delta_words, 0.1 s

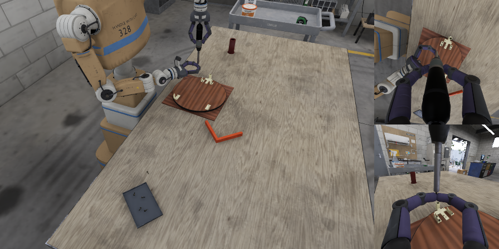R 67 696 1133, 85 0 52, 52 0 -85, 0, tips 0 -7 130, 0 6 130. L 65 557 1132, 1 100 -4, 100 -1 -3, 24, tips 0 20 146, 0 -21 146. Base. Camera 824, 1 71 70, 100 -1 0

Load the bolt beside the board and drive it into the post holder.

R up 1 tipaway 0t500501500i500499500 L up 1 tipaway 0 close 15t500476489i500536481
